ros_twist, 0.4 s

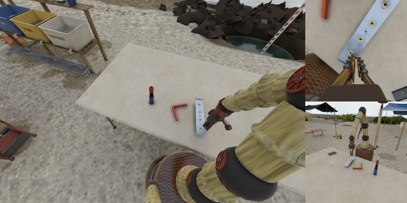R 374 -126 95, -2 -3 -100, 61 -80 1, 6. Base. Camera 43 201 860, 52 8 -85, 16 -99 0

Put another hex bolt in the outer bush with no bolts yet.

twist: {linear: {x: -0.003, y: 0.029, z: -0.039}, angular: {x: 0.02, y: -0.04, z: 0.02}}
gripper: {position: 0.000}
cmd_vel: {linear: {x: 0.000, y: 0.000}, angular: {z: 0.000}}
